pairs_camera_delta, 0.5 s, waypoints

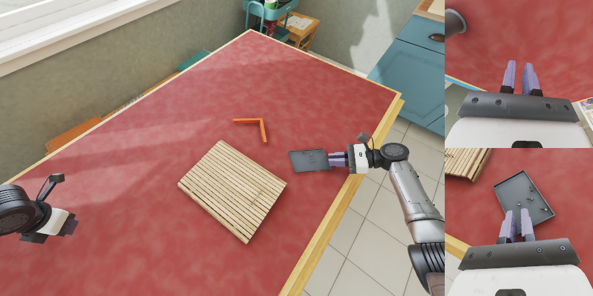R 416 44 725, -84 8 54, 26 -82 52, 12. L -421 212 519, 0 54 84, 99 13 -8, 16. Base. Head 0 58. Camera 681, 0 -54 -84

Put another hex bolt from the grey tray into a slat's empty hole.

R: position x=-51 y=-3 z=+21 rotation rx=+0.0 ry=+0.4 rz=+0.6 | base forward=+0 left=+0 turn_left=+0.0 | head pan=-0.1 tilt=+0.0
